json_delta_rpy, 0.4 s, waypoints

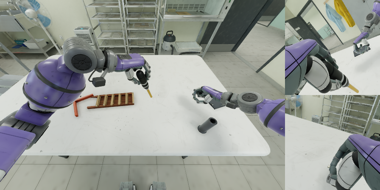R 509 -301 863, 15 49 -86, 94 21 29, 0, tips 18 38 106, 19 51 108, 7 43 70, -10 41 62. L 467 -2 1050, 20 -35 -92, -44 80 -40, 22, tips 15 -24 124, 24 -62 125, 6 -61 126, -10 -43 56. Base. Head 0 50. Camera 164 0 1307, 64 0 -77, 0 -100 0

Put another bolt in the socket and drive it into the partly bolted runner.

{"right": {"position": {"x": -16.0, "y": 158.9, "z": 8.4}, "rotation": {"roll": 24.5, "pitch": -3.4, "yaw": -11.4}, "thumb": {"thumb_x": 0.1, "thumb_y": 1.1, "thumb_z": 0.0}, "index": {"index_x": 0.9, "index_y": -1.2, "index_z": -0.9}, "middle": {"middle_x": -0.1, "middle_y": 0.1, "middle_z": 0.3}, "ring": {"ring_x": 0.0, "ring_y": 0.0, "ring_z": 0.1}}, "left": {"position": {"x": -0.2, "y": 0.1, "z": 0.7}, "grip": 0.07, "thumb": {"thumb_x": 0.9, "thumb_y": -22.3, "thumb_z": -6.0}, "index": {"index_x": -1.9, "index_y": 9.8, "index_z": -3.1}, "middle": {"middle_x": -0.5, "middle_y": 11.0, "middle_z": -5.0}, "ring": {"ring_x": 0.0, "ring_y": -0.1, "ring_z": 0.0}}}
